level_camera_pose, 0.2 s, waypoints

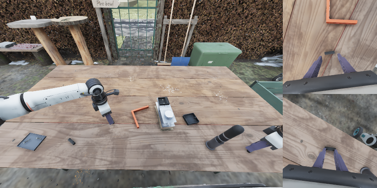R 592 563 149, 0 100 0, -94 0 -34, 34. L -203 537 310, 0 100 0, 53 0 -85, 66. Base. Head -3 46. Camera 589, 0 72 69, 100 0 0
R648641287500600500406500466034 L449634328500600500553500415066 B500500500 E500500

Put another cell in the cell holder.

R648641286 E501500
